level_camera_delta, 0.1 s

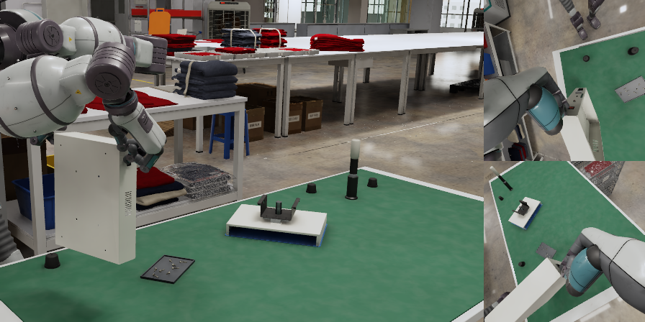R -237 337 1245, -47 69 54, 84 54 5, 0, tips 29 54 100, 26 59 153, 8 55 93. L -425 337 1379, 58 69 -43, 73 -68 -11, 0, tips 29 -55 100, 25 -62 154, 8 -54 93. Base. Camera 715, 1 26 97, 100 -3 0

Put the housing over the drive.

R495490505501499500500t500500500i504483492m500500500 L507487498499499499500t500500501i502515493m500500500 B500500500
